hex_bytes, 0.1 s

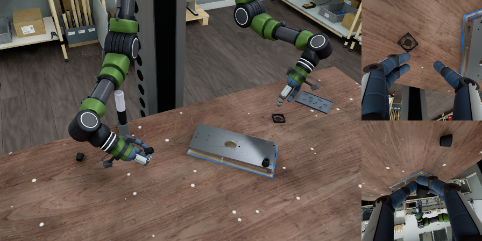R -101 804 708, 55 71 44, -57 -7 82, 8, tips 0 -16 145, 12 0 143, -12 20 146. L 422 793 987, -20 98 2, -67 -12 -73, 43, tips 0 31 146, 12 -29 147, -12 -29 147. Base. Camera 1683, 1 68 73, 100 -2 0

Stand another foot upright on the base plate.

74478C8C07E77547CBFFF8008008008008008008008008007E391F7F97DD7B7817A7F800800800800800800800800800800800800
